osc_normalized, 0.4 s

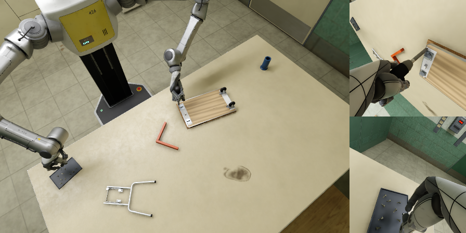R 509 -496 814, 9 3 -100, -13 -99 -4, 0, tips 18 40 122, 19 62 124, 7 47 80, -11 44 72. L 597 257 901, 92 25 -30, -7 87 49, 0, tips 25 -81 121, 25 -84 102, 5 -57 89, -13 -44 81. Base. Camera 1122 -135 1894, -41 23 -88, 57 82 -5

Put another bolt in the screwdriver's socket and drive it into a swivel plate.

[0.000, 0.000, 0.000, 0.000, 0.000, 0.000, 1.00, 0.000, 0.000, 0.000, 0.000, 0.000, 0.000, 0.000, 0.000, 0.000, 0.000, 0.000, 0.000, 0.005, 0.003, -0.006, 0.000, 0.000, 0.000, 1.00, 0.000, 0.000, 0.000, 0.000, 0.000, 0.000, 0.000, 0.000, 0.000, 0.000, 0.000, 0.000, 0.000, 0.000, 0.000]
